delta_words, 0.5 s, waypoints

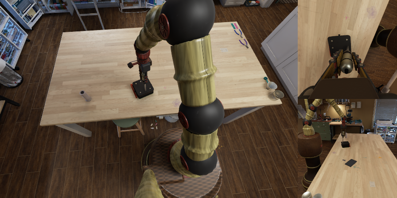R -28 769 503, 1 100 -7, 40 -7 -92, 32. Base. Camera 986, 0 91 42, 100 0 0

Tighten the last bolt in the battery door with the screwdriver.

R left 21 down 12 away 50 tipnear 19 tipright 8 close 32
